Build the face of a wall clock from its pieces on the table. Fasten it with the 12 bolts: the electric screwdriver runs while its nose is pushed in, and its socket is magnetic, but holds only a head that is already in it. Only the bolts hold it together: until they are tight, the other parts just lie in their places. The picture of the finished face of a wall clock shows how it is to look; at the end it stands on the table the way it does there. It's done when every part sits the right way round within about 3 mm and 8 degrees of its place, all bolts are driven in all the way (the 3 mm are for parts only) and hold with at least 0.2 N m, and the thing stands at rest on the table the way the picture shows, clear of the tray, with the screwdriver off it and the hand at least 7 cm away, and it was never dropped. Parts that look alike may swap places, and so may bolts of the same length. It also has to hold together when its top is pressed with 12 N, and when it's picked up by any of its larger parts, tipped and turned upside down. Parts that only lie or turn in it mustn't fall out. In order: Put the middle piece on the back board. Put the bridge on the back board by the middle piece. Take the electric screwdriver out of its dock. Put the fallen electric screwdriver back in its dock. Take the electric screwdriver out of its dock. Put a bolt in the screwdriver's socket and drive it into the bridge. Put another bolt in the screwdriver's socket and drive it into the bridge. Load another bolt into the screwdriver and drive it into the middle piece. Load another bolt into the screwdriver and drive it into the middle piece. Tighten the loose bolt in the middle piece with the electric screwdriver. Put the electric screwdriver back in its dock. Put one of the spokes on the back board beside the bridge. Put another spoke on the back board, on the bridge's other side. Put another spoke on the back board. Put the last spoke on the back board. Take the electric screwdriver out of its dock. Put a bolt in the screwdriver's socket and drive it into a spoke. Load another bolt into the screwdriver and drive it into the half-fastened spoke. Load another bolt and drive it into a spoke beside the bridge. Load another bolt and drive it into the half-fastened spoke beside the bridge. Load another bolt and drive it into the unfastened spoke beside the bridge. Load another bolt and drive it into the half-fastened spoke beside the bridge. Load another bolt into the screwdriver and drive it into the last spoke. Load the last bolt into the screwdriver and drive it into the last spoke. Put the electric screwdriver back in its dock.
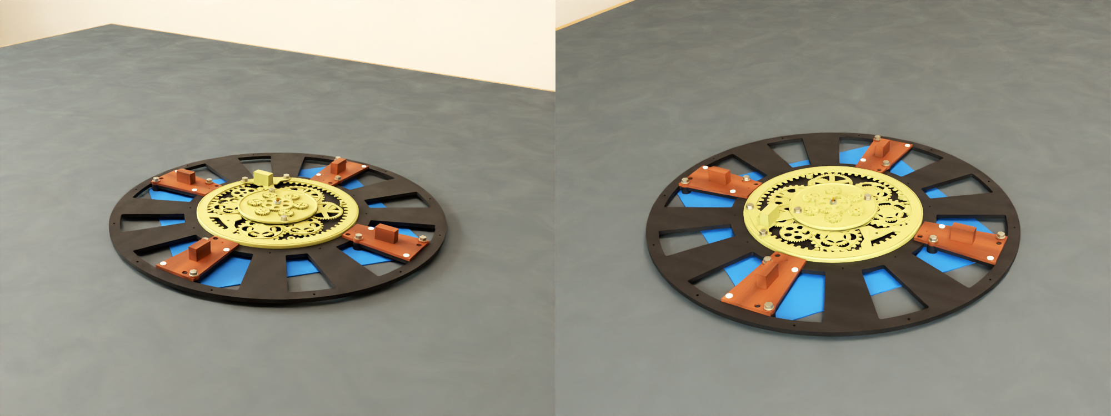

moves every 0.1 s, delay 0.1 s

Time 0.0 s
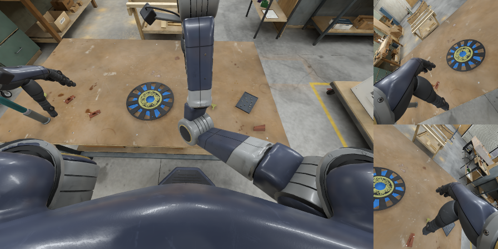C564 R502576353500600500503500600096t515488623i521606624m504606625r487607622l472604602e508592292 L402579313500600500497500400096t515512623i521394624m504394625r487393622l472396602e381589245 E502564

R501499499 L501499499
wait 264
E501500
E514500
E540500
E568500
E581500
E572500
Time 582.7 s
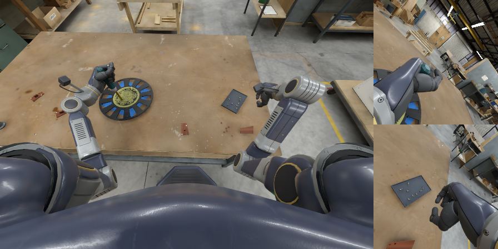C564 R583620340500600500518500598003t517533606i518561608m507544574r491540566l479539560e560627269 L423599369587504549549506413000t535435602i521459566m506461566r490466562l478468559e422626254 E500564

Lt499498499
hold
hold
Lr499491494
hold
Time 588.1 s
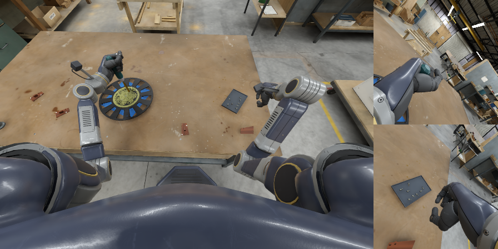C564 R584620340500600500518500598003t517533606i518561608m507544574r491540566l479539560e560627269 L431595382587503550550504413000t535435602i520459566m505461566r491466562l478468559e417622262 E500564

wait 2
L500501499
L500502500
L500503500
L500502499m501495489r499492494
L500502499
hold
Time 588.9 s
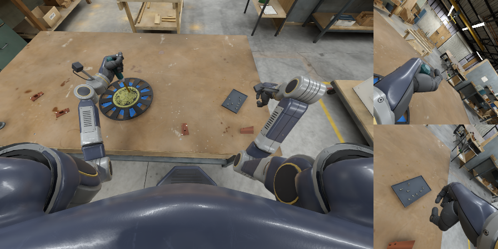C564 R584620340500600500518500598003t517533606i518561608m507544574r491540566l479539560e560627269 L431596382587503550550504413000t535435602i520459566m506461566r491466562l478468559e417622262 E500564

L500502499
hold
L500503499m500495489
hold
L499504499
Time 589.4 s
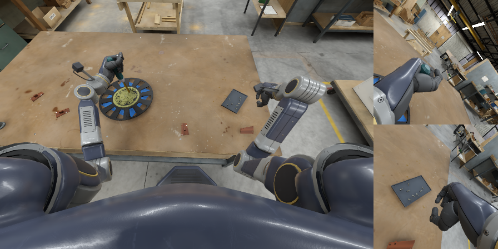C564 R584620340500600500518500598003t517533606i518561608m507544574r491540566l479539560e560627269 L431597382587504550549505413000t535435602i520459566m506461566r491466562l478468559e417622262 E500564

L499505499t500497499m499495489
L499506499i501495490
L499508500
L499507500t499497498e500500499
L499506499
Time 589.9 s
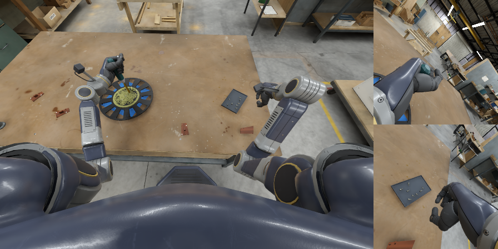C564 R583620340500600500518500598003t517533606i518561608m507544574r491540566l479539560e560627269 L431598383587504550549505413000t535435603i521459566m505461566r491466562l478468559e418623262 E500564

hold
hold
hold
hold
Lt499497497
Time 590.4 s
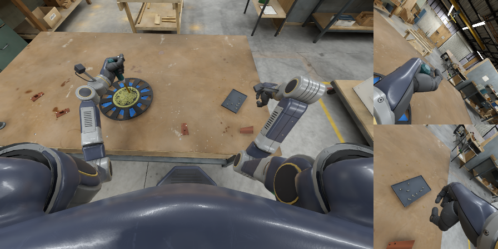C564 R583620340500600500518500598003t517533606i518561608m507544574r491540566l479539560e560627269 L431598383587504550549505413000t535435602i521459566m505461566r491466562l478468559e417623262 E500564

hold
hold
hold
hold
Lt499498499
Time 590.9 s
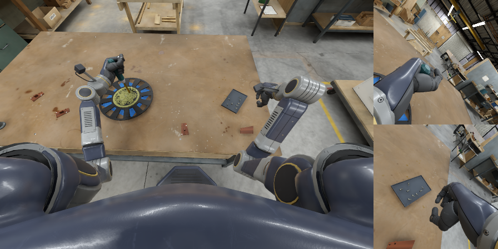C564 R583620340500600500518500598003t517533606i518561608m507544574r491540566l479539560e560627269 L431598383587504550549505413000t535434601i521459566m505461566r491466562l478468559e417623262 E500564

hold
hold
hold
Lm500495489
Lt499498499
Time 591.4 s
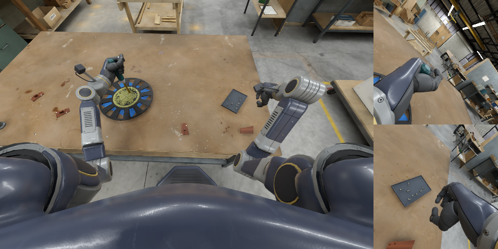C564 R583620340500600500518500598003t517533606i518561608m507544574r491540566l479539560e560627269 L431599383587504550550505413000t535434601i521459566m505461566r491466562l478468559e417623262 E500564

Li500494489r498492494
hold
hold
Li500495490
Ll501493491
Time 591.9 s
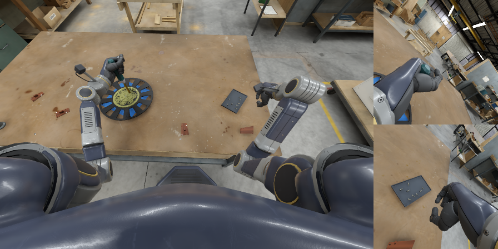C564 R583620340500600500518500598003t517533606i518561608m507544574r491540566l479539560e560627269 L431599383586504550550505414000t534435602i520459566m505461566r490466562l478467559e417623262 E500564

Lr499492494
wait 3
Li501496490
L499503499r500492494
L499500499
L503499498501500502500
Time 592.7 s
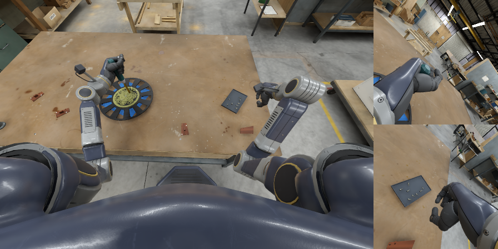C564 R583620340500600500518500598003t517533606i518561608m507544574r491540566l479539560e560627269 L431599383587504550550505413000t534435602i521459566m505461566r490467562l478468559e417623262 E500564

L511501496502500507500
L519505495503500512500
L524508493503500516500
L527511493503500518500
L527513493504500518500l499490491e507504493
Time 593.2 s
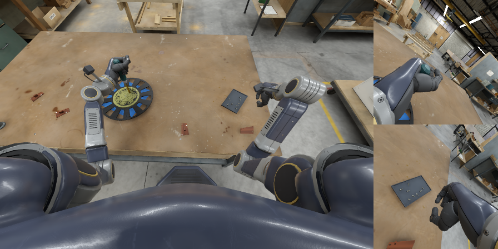C564 R583620340500600500518500598003t517533606i518561608m507544574r491540566l479539560e560627269 L439600381585516550548516414000t534435602i521459566m505461566r491467562l478468559e420624260 E500564

L524512494503500517500r499492494
L518509495503500514500
L512502496502500509500
L506493497
L501487497500501500500t499498499
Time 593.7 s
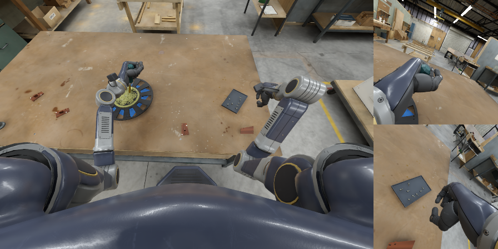C564 R584620340500600500518500598003t517533606i518561608m507544574r491540566l479539560e560627269 L450606378578535552541533415000t534435602i521459566m505461566r491467562l478468559e424626257 E500564

L497485496499501497500
L493476494498500493500
L490464492498500488500m500495488
L487456491497500486500
L487452490496500485500i500495489
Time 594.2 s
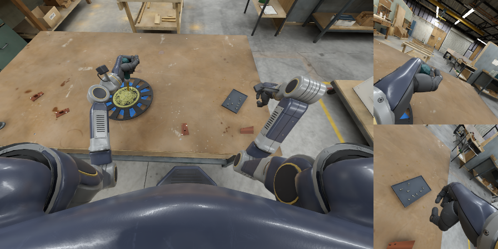C564 R584620340500600500518500598003t517533606i518561608m507544574r491540566l479539560e560627269 L448595376582527551544526414000t534435602i521459566m505461566r491467562l478468559e422625258 E500564

L487452490497500485500e483491509
L488454490497500485500
L490463491497500488500
L494475494498501492500l500490491
L497486497499500495500r498492494
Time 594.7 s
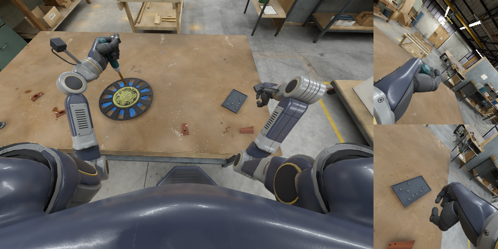C564 R584620340500600500518500598003t517533606i518561608m507544574r491540566l479539560e560627269 L441570371587507550549508413000t534435602i520459566m505461566r491467562l478468559e414621263 E500564

Lt499498498
hold
L500499498
hold
Lt500498499r499491495
hold
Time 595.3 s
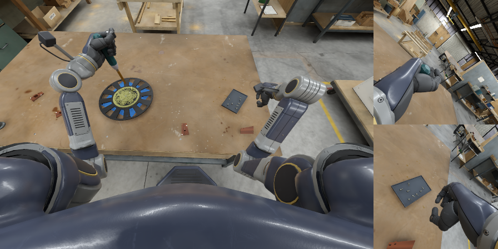C564 R584620340500600500518500598003t517533606i518561608m507544574r491540566l479539560e560627269 L440567371587503550550505413000t535435602i521459566m505461566r491466562l478468559e413620264 E500564

Lr500491494
Li501496489
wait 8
Lm500495489
hold
hold
hold
hold
hold
hold
Li500495490r498492494
hold
hold
hold
hold
hold
Lr500491494
hold
Lt499497499
hold
Lm499495489
hold
hold
Ll499490492
Lt499497498
hold
Lt499497497m500495489r499492494
hold
hold
Li501496489l500490491
hold
hold
hold
Lt500498499
hold
hold
Lm500495489
hold
hold
hold
hold
hold
Ll499491491
hold
Lt499498499
hold
Ll500490491
hold
Lm501495489
hold
Lr498491495
hold
hold
Lm500495489
L498499499500501501500r499492494
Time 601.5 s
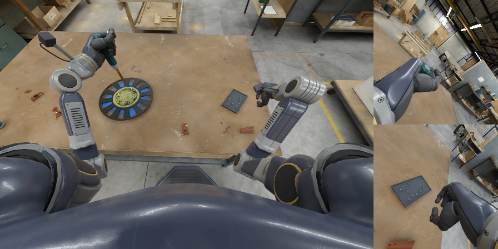C564 R584620340500600500518500598003t517533606i518561608m507544574r491540566l479539560e560627269 L440567371587503550550505413000t535435602i521459566m506461566r490466562l478468559e413620264 E500564

L492500497500502501500
L483501495500504500500i500495490
L471503493500506500500t499498498e487494496
L463503491500508501500m499495489r500492494
L459503490500509501500
